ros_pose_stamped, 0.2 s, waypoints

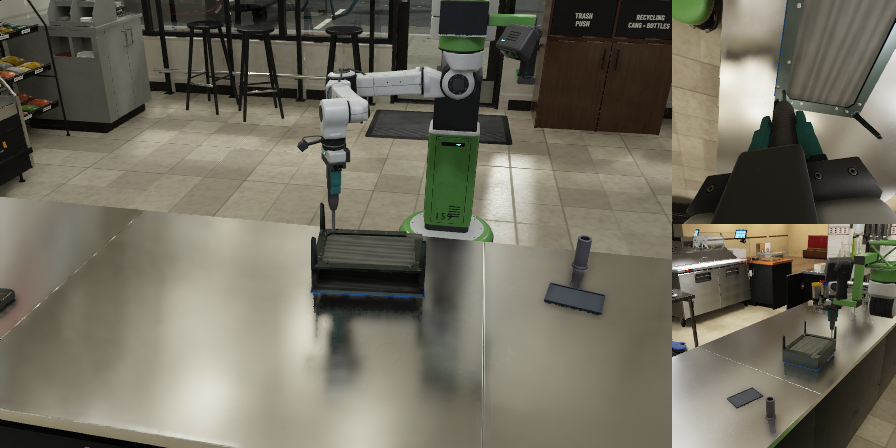R 713 -332 230, 0 0 -100, 90 44 0, 33. Base. Camera 2366 3 965, -87 -17 -45, -19 98 -1
pose: {position: {x: 0.7129, y: -0.3316, z: 0.2302}, orientation: {x: 0.528, y: 0.849, z: 0.001, w: 0.001}}
gripper: {position: 0.0325}
base: {forward: 0.0000, left: 0.0000, turn_left: 0.000}

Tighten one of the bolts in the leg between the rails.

pose: {position: {x: 0.7130, y: -0.3317, z: 0.2378}, orientation: {x: 0.529, y: 0.849, z: 0.002, w: 0.003}}
gripper: {position: 0.0221}
